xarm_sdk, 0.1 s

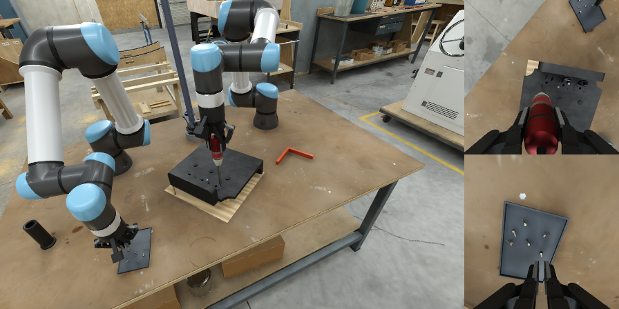R 549 -404 51, -21 -1 -98, 4 -100 0, 8. L 492 -36 282, 0 0 -100, -72 -69 0, 37. Camera 1076 -218 724, -72 29 -63, 41 91 -5
right.set_servo_cartesian([549.0, -403.7, 50.6, -179.8, 12.2, 2.5])
right.set_gripper_position(80)
left.set_servo_cartesian([491.6, -36.5, 282.2, -180.0, 0.3, -46.3])
left.set_gripper_position(370)

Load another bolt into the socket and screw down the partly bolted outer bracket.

right.set_servo_cartesian([548.1, -402.6, 44.5, -179.8, 12.2, 3.0])
right.set_gripper_position(90)
left.set_servo_cartesian([491.6, -36.6, 283.3, -179.9, 0.3, -46.3])
left.set_gripper_position(270)
